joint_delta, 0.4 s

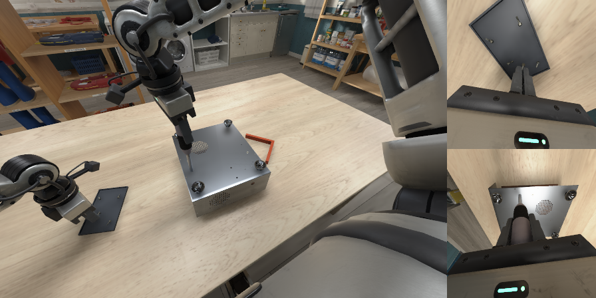R joints 131 18 -126 100 -57 74 -34, 423 -92 251, 2 -13 -99, 99 12 0, 31. L joints 69 45 -86 95 -106 80 -10, 453 211 36, 0 1 -100, -88 -48 0, 2. Torso joints 384. Base. Head -27 45. Camera 112 -37 500, 63 -33 -71, -46 -89 0

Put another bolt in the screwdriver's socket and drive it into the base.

R546498556457548589465470 L514557545566567494462498 B500500500
